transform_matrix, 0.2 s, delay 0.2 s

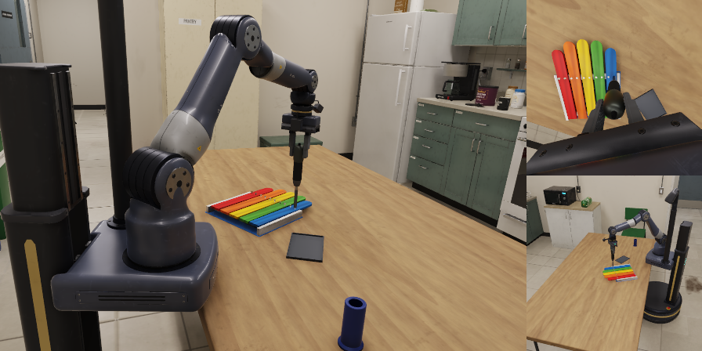R 407 434 217, 0 -1 -100, 87 -50 0, 34. Base. Camera 234 -770 522, 5 95 -30, 100 -4 4
matrix: 0.495 0.869 -0.004 0.407 0.869 -0.495 -0.010 0.434 -0.010 0.001 -1.000 0.217; gripper: 0.034
base: 0.000 0.000 0.000

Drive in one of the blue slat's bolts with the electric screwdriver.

matrix: 0.496 0.869 -0.001 0.407 0.868 -0.496 -0.009 0.434 -0.009 0.003 -1.000 0.218; gripper: 0.000
